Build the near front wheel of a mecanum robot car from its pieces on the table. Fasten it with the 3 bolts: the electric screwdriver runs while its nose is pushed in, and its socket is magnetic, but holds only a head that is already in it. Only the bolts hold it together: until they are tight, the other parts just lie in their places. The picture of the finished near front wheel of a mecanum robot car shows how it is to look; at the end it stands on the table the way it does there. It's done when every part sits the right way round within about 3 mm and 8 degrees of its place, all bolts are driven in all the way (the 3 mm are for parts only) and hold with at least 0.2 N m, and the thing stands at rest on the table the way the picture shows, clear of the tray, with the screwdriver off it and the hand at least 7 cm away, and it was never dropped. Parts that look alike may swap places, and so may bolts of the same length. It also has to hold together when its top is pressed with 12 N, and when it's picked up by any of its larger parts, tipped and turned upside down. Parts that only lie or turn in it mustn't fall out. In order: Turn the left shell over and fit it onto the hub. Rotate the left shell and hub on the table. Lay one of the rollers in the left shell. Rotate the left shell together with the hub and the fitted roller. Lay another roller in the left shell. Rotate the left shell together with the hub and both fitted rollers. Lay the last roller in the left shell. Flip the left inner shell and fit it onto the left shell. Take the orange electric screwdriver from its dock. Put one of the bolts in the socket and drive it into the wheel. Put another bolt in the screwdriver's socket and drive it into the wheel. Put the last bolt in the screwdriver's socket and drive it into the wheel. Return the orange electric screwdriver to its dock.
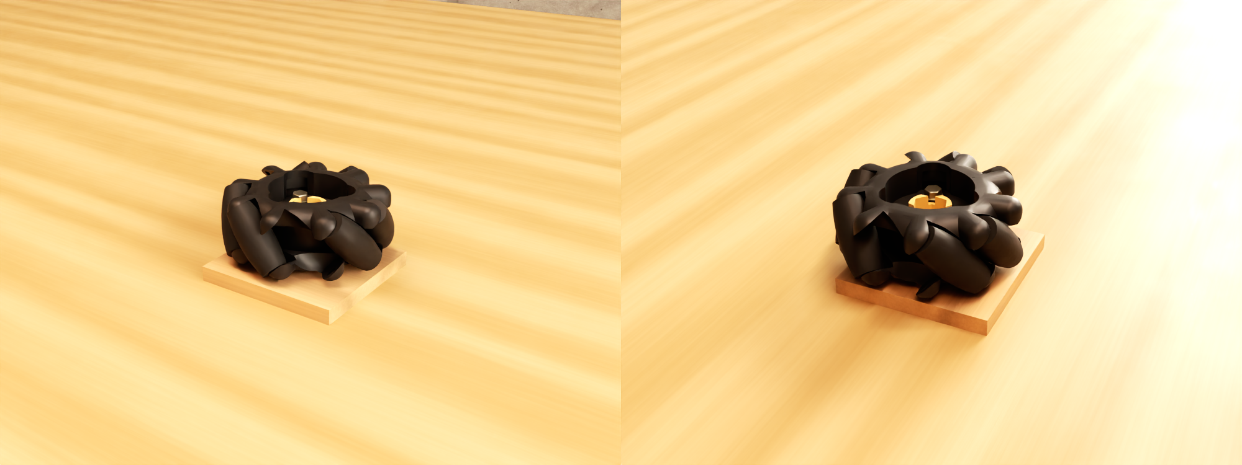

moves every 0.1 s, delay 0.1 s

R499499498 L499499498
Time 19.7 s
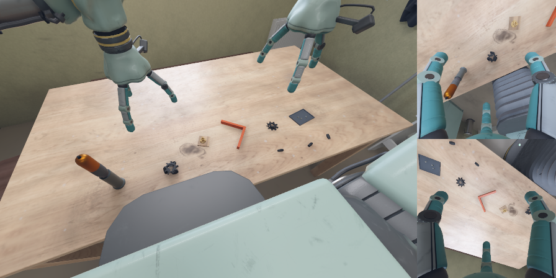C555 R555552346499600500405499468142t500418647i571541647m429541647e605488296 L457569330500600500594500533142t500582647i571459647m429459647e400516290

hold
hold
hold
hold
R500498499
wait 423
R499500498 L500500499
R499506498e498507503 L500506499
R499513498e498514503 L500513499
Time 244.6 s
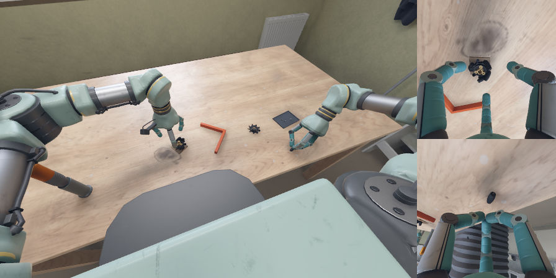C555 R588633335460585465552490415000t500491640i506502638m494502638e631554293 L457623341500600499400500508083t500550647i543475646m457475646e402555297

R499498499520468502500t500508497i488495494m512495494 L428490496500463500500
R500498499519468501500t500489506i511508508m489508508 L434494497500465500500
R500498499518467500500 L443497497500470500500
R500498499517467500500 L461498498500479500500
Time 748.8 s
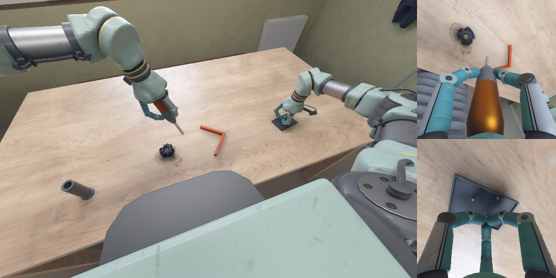C555 R599640381496600506408499460006t500489632i509505631m491505631e621561313 L469585339522597508502492600029t500523646i520490645m480489645e401522290

R499505498 Lt501475487
R499505499 Lt501475487
R499505499 Lt501475487
R499504499 Lt501475487
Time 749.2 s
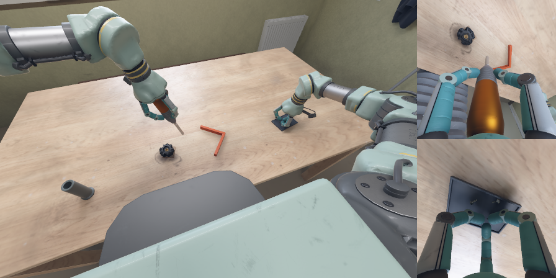C555 R599642381496600508408499462009t500488633i511506632m489506632e622562311 L469585339522597508502492600029t500523646i520490645m480489645e401522290

R499504498 Lt501475487i473521479
R499503498 Lt501475487
Lt501475487
R500498499 Lt501475487
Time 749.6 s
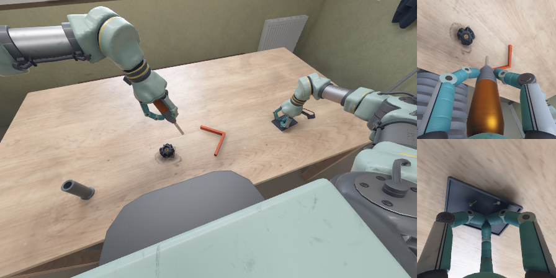C555 R599644381495600508408499462009t500488632i510506632m489506632e622563312 L469585339522597508502492600029t500523646i520490645m480489645e401522290

Lt501475487
Ri501501502 Lt501475487
Lt501475487
Lt501475487
Lt501475487
Lt501475487
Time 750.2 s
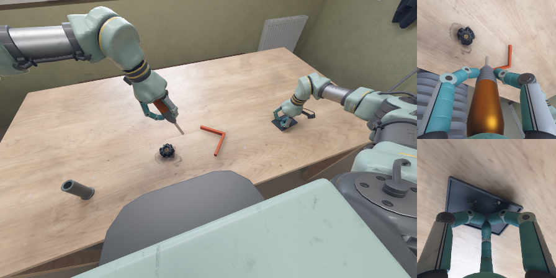C555 R599643381495600508408499462009t500488632i510506632m489506632e622563312 L469585339522597508502492600029t500523646i520490645m480489645e401522290

Lt501475487
Rt500505500i496498501m504498500 Lt501475487
Ri496498500 Lt501475487
Rt500505500i496498500m504498500 Lt501475487
Rt500505500i496497500m504498500 Lt501475487
Rm504498500 Lt501475487
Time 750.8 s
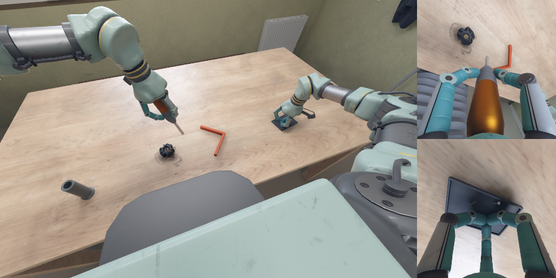C555 R599643381496600508408499462001t500492633i507504633m492504633e622563312 L469585339522597508502492600029t500523646i520490645m480489645e401522290

R499499498t500502498i498498498m503499498 Lt501475487
Rt500503497i496497496m504497496 Lt501475487
Lt501475487
Rt500505497i494496496m506497496 Lt501475487
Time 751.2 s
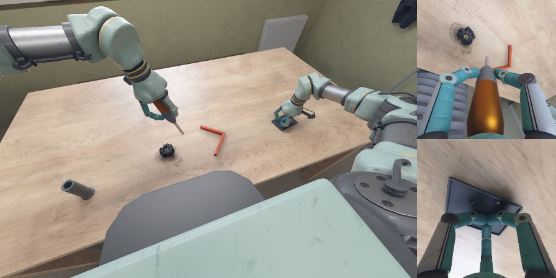C555 R599643381496600508408499462000t500493633i507504633m493504633e622563312 L469585339522597508502492600029t500523646i520490645m480489645e401522290

Lt501475487
R499499499 Lt501475487
Lt501475487
Lt501475487
Lt501475487
Lt501475487
Lt501475487
